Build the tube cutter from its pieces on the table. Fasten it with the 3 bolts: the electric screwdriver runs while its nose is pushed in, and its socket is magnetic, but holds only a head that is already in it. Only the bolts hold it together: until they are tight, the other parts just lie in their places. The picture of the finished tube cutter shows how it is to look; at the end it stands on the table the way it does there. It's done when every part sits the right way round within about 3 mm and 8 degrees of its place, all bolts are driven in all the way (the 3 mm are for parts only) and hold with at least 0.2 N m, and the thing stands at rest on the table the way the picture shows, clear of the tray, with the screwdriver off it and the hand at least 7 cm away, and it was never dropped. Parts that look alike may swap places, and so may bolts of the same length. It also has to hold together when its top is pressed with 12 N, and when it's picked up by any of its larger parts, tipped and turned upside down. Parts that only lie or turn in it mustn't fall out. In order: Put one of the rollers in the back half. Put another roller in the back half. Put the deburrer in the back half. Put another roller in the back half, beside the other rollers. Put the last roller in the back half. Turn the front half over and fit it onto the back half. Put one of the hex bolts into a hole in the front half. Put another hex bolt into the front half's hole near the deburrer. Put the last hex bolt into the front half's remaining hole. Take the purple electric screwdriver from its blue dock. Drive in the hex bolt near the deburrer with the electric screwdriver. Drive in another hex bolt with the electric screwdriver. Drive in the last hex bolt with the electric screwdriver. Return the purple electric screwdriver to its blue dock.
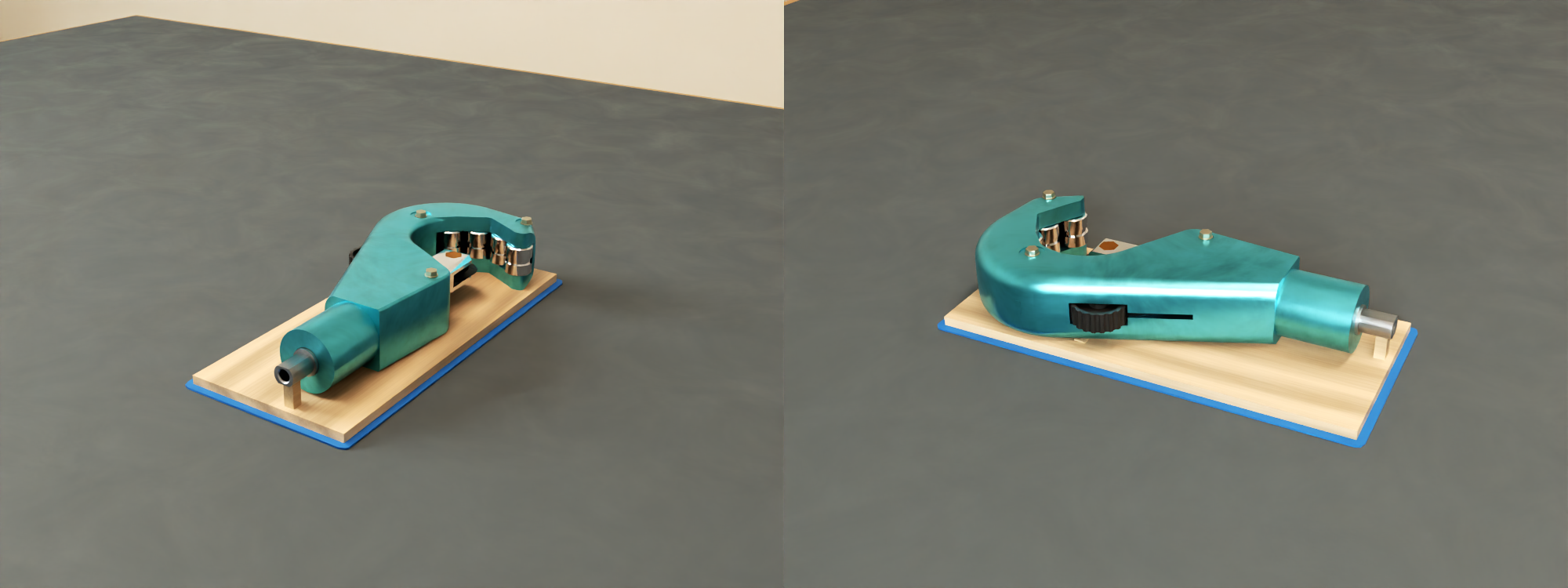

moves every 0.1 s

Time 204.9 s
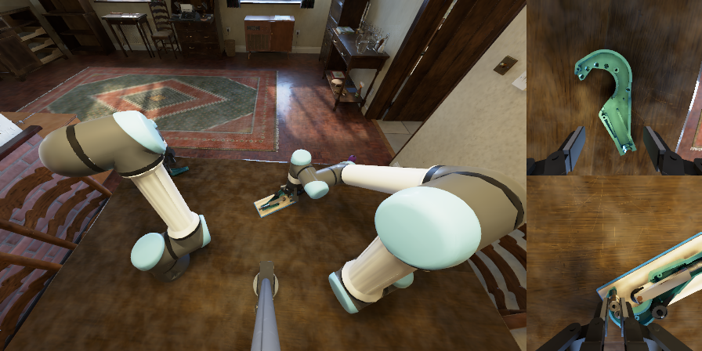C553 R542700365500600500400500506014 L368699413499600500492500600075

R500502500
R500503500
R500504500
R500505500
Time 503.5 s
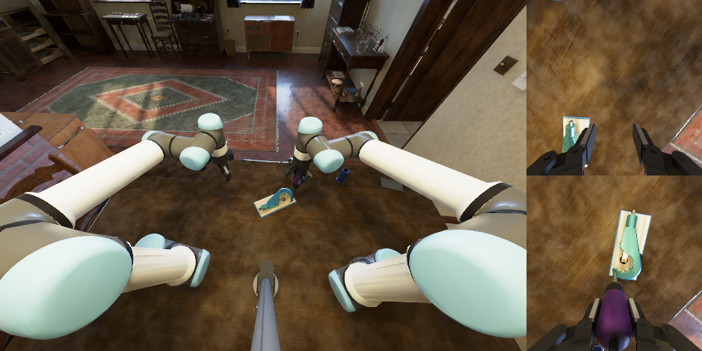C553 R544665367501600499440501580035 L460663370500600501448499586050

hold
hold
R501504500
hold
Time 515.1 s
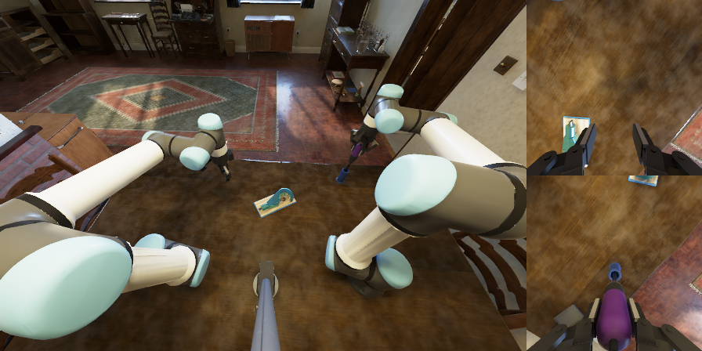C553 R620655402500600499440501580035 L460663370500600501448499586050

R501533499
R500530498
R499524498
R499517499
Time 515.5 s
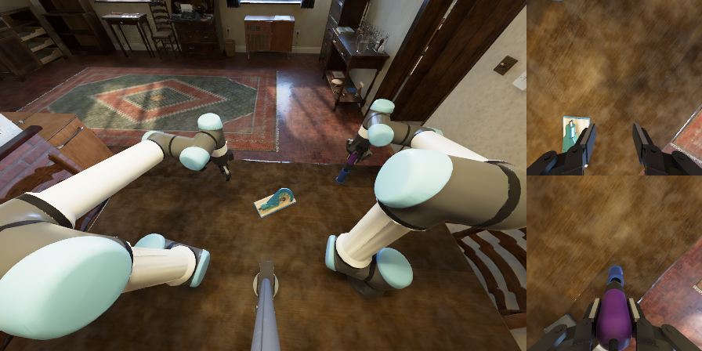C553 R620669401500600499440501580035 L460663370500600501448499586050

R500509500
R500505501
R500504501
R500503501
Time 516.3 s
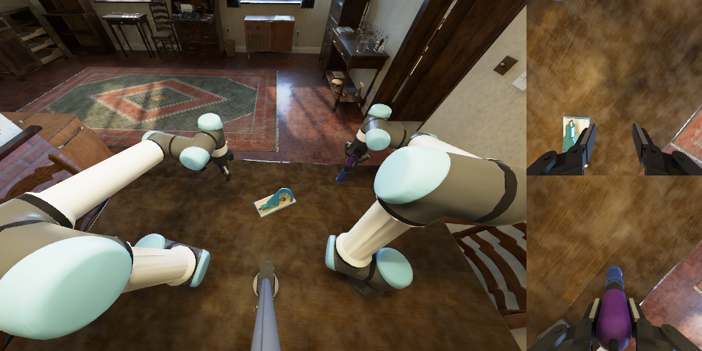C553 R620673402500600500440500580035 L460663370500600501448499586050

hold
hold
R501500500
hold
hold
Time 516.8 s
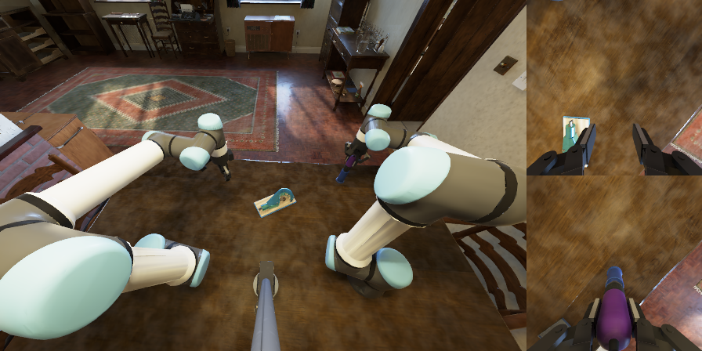C553 R620673402500600500440500580035 L460663370500600501448499586050

hold
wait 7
R501500499500500499521
hold
R500500500
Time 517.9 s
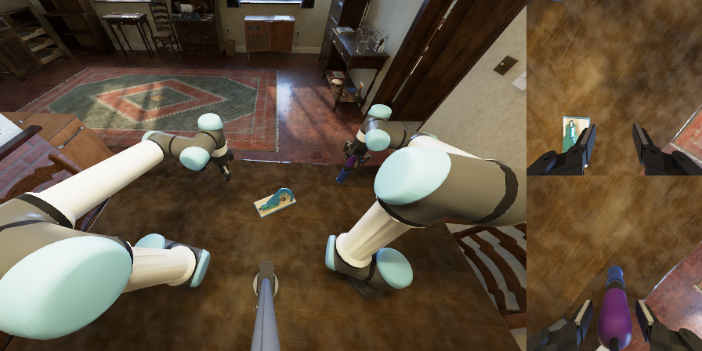C553 R620673402501600500440500580056 L460663370500600501448499586050

hold
R500498500
R500490500
R500481500
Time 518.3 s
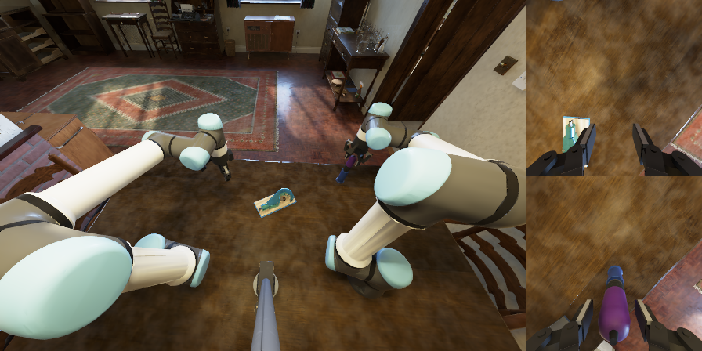C553 R620670402501600500440501580057 L460663370500600501448499586050

R500472501
R501467500
R500464500
R500465500
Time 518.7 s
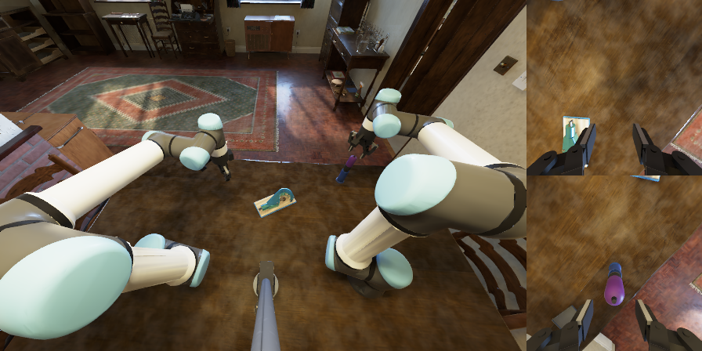C553 R620655402501600500440501580057 L460663370500600501448499586050

R499470501
R499478502
R500489501
hold
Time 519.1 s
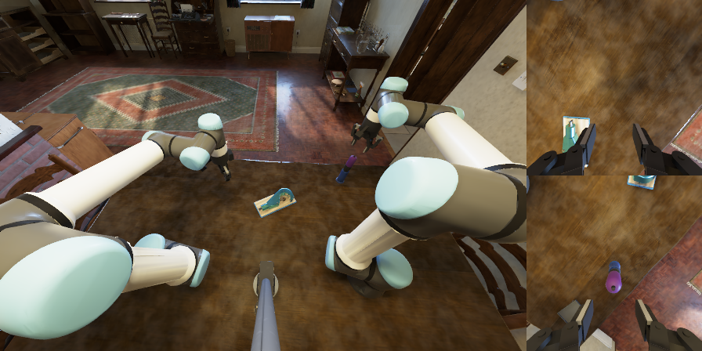C553 R620647402501600500440501580057 L460663370500600501448499586050

hold
hold
hold
hold
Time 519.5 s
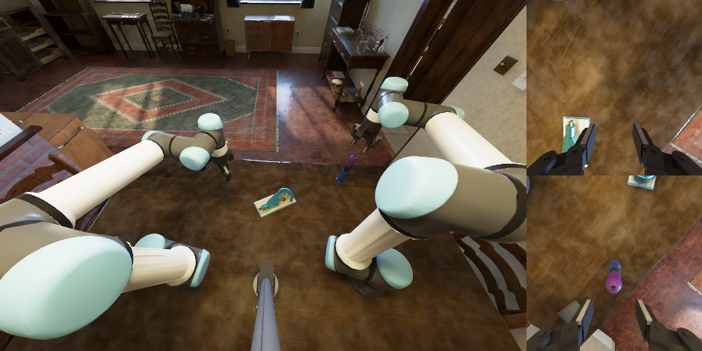C553 R620647402501600500440501580057 L460663370500600501448499586050

hold
hold
hold
hold
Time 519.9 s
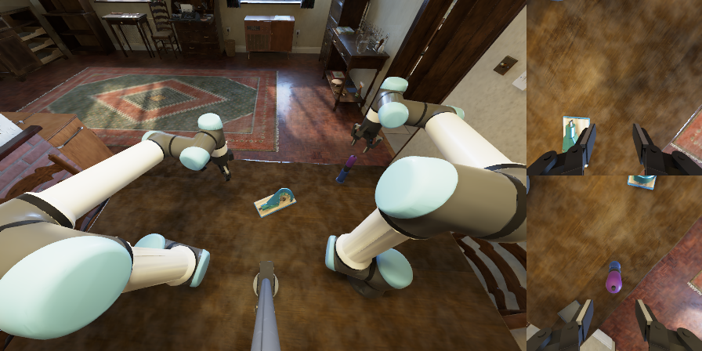C553 R620647402501600500440501580057 L460663370500600501448499586050

done
